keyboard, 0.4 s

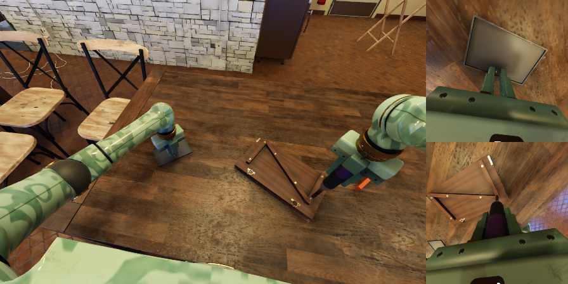R 331 423 211, -1 100 0, 58 0 -81, 33. L -164 604 407, 0 100 0, 79 0 61, 12. Base. Camera 1394, 0 79 61, 100 0 0

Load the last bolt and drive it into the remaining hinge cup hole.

R> f4 w1 x10
